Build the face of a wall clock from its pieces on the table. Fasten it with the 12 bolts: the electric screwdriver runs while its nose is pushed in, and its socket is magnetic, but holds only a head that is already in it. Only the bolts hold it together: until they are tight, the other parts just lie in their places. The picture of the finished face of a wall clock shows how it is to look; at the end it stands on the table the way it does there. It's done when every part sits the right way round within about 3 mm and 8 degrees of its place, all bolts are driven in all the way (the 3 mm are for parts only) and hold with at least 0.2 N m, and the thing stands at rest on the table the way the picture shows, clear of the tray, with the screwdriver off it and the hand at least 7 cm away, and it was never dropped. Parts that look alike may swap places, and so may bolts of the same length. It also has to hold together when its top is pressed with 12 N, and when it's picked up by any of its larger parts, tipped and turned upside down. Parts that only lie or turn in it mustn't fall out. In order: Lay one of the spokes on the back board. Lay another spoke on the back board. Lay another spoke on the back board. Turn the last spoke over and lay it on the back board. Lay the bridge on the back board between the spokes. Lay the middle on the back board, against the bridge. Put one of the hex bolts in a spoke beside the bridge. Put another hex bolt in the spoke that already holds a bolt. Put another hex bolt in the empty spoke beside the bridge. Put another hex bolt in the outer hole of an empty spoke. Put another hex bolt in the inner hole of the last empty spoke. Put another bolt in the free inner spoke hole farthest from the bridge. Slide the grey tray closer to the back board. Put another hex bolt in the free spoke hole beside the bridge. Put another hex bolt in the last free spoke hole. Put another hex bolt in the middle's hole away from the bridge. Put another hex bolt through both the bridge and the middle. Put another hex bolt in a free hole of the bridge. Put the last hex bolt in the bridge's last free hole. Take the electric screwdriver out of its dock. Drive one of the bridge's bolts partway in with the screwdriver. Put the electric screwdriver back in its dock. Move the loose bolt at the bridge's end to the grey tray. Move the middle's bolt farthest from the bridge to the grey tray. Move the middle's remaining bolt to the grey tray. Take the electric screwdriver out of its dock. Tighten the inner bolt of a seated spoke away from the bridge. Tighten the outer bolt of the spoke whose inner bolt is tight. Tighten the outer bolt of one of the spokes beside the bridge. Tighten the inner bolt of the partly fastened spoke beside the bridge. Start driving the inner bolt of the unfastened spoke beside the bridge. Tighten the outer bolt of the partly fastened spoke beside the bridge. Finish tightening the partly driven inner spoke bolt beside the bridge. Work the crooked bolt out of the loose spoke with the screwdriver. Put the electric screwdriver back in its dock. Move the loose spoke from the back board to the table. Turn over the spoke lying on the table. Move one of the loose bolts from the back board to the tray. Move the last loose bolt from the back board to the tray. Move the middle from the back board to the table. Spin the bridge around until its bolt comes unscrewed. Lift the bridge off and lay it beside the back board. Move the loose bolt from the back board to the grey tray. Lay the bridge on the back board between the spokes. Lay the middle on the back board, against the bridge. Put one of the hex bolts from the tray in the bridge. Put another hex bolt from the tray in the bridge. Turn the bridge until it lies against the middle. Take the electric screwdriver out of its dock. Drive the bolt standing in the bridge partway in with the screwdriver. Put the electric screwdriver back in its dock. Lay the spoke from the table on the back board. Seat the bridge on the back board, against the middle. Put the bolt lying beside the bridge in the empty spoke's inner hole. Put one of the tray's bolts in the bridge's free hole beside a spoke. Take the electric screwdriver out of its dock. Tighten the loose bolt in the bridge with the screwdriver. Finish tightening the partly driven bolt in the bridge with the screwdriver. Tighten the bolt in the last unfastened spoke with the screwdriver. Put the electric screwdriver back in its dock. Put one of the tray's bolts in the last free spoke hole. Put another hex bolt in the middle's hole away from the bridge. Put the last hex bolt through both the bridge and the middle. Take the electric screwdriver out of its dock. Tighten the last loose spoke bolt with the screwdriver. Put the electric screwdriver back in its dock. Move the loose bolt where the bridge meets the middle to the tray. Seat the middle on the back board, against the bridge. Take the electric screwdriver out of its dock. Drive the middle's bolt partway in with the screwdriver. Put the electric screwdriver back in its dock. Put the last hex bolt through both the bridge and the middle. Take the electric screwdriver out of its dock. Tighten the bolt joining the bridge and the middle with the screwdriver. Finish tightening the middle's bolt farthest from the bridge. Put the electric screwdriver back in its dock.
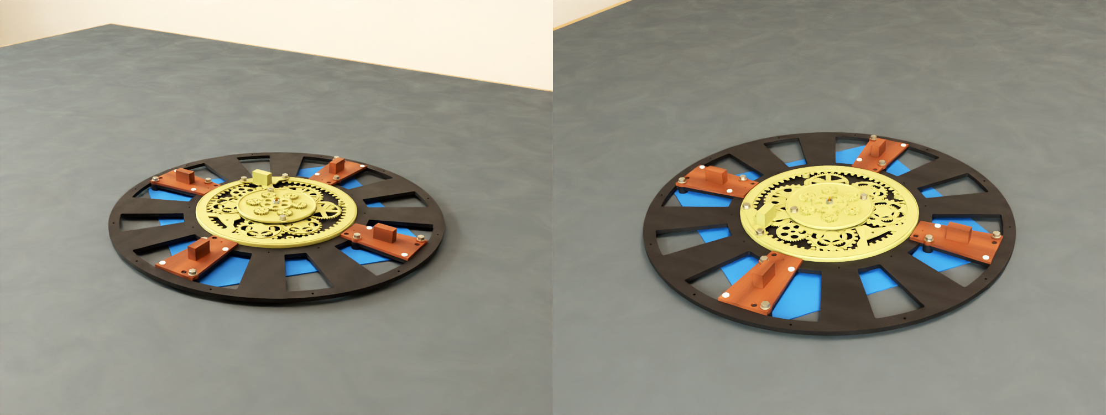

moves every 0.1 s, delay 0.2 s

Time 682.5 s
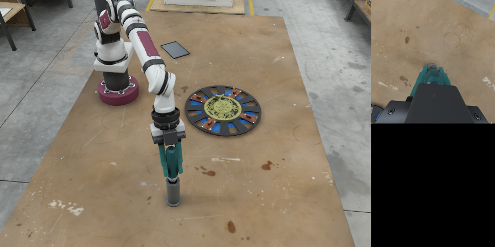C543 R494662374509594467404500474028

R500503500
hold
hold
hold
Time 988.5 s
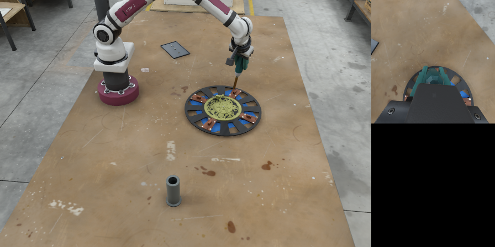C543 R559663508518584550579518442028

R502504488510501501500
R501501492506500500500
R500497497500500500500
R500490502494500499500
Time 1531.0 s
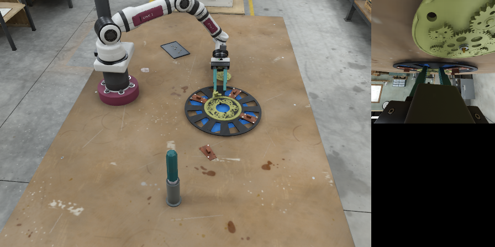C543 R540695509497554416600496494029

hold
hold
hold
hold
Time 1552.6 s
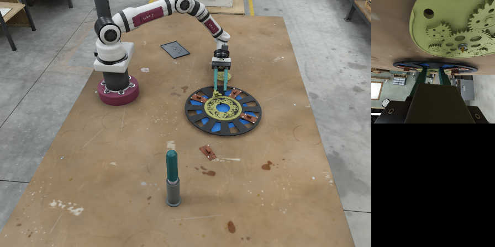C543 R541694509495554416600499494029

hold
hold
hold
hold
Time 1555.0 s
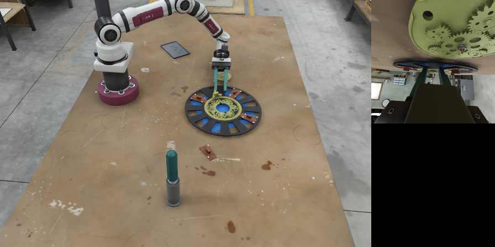C543 R541695509495554416600499494029

hold
hold
hold
hold
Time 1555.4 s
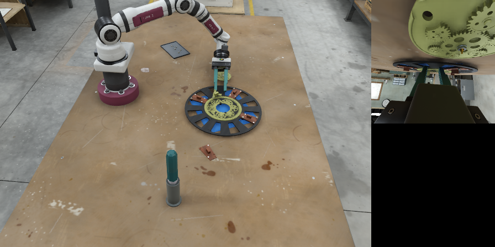C543 R541695509495554416600499494029

hold
hold
hold
hold
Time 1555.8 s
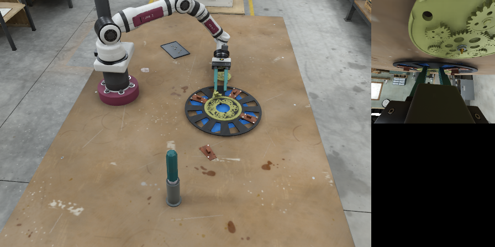C543 R541695509495554416600499494029

hold
hold
hold
hold
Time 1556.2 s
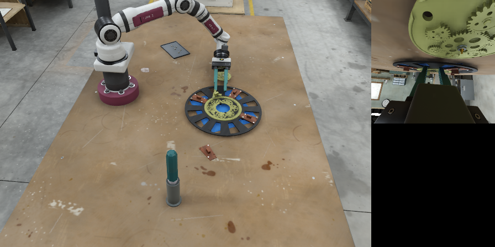C543 R541695509495554416600499494029

hold
hold
hold
hold
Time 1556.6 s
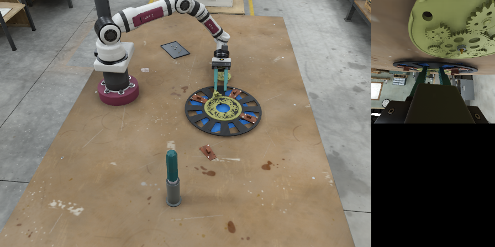C543 R541695509495554416600499494029

hold
hold
hold
hold
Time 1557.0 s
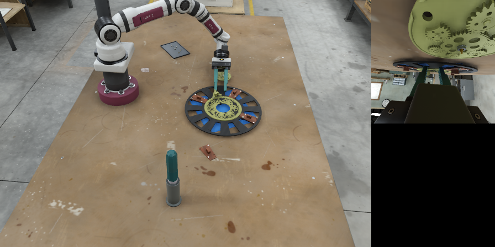C543 R541695509495554416600499494029

hold
hold
hold
hold
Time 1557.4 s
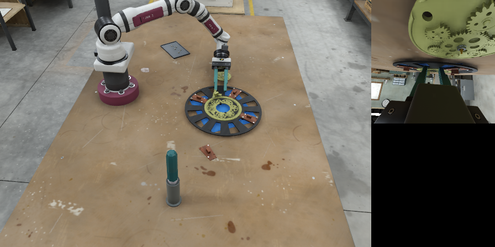C543 R541695509495554416600499494029

hold
hold
hold
hold
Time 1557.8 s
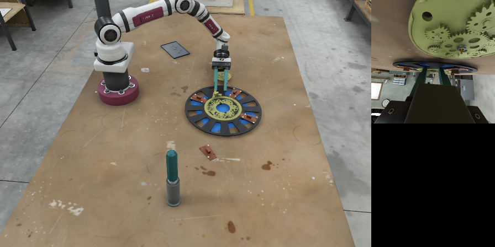C543 R541695509495554416600499494029

hold
hold
hold
hold
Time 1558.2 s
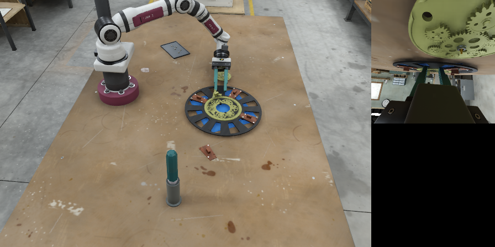C543 R541695509495554416600499494029

hold
hold
hold
hold
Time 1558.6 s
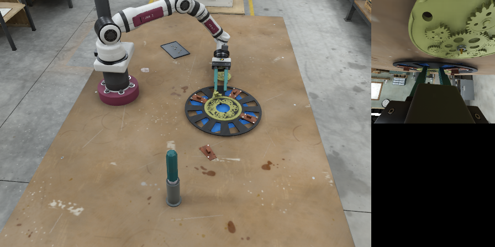C543 R541695509495554416600499494029

hold
hold
hold
hold
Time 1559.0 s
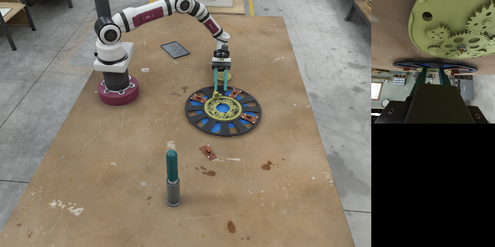C543 R541695509495554416600499494029

hold
hold
hold
hold
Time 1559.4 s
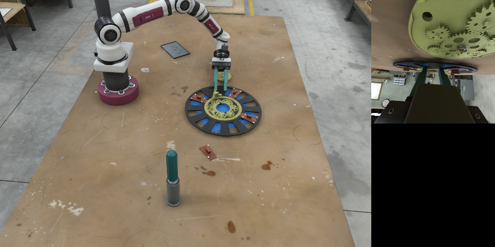C543 R541695509495554416600499494029

hold
hold
R495507497
hold
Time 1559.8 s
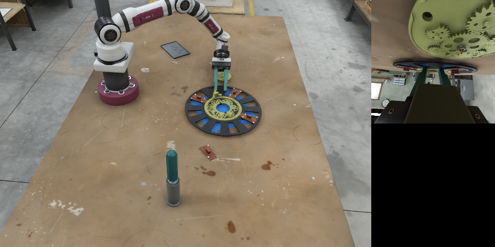C543 R541695509496554416600499494029

hold
hold
hold
hold
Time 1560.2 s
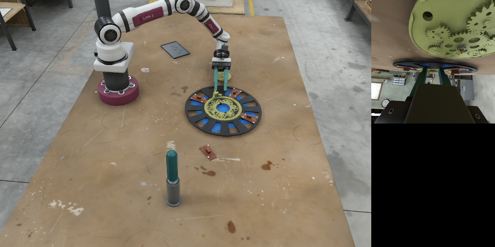C543 R541695509496554416600499494029

hold
hold
hold
hold
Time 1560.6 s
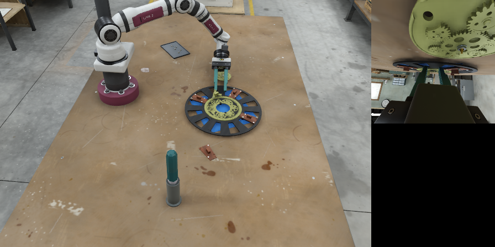C543 R541695509496554416600499494029

hold
R495508497502500507500
R495508498501500505500
R495508497501500503500
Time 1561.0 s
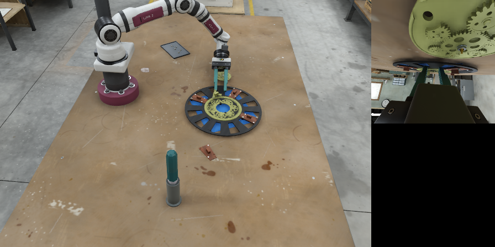C543 R541695509496554416600499494029

R495508497501500502500
R495507497502500502500
R496507497501500501500
R496506497501500499500
